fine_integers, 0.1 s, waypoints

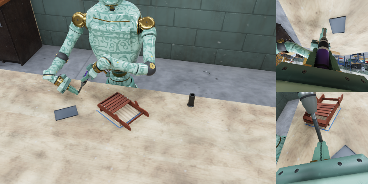R 480 -153 111, -6 79 -61, 100 8 0, 2. L 475 -87 240, 6 -75 -66, 100 8 0, 32. Base. Camera 1659 533 1214, -74 -17 -65, -22 98 0
48046,-15333,11091,-15958,-17250,-7847,165,47525,-8666,23981,16372,17754,-7415,3171,0,0,0

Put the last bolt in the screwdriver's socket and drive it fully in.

48009,-15143,11348,-15926,-17241,-7910,0,47486,-8835,23765,16349,17721,-7429,48,4,-33,1
